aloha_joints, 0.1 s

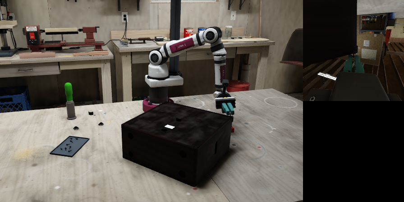R joints -46 60 113 -150 110 -35, 464 156 152, 94 -35 5, 34 93 11, 6. Camera 1333 -389 553, -91 24 -34, 26 97 0
[-0.795, 1.049, 1.973, -2.612, 1.917, -0.617, 0.07]

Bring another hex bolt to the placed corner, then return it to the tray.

[-0.789, 1.058, 1.965, -2.614, 1.917, -0.618, 0.00]
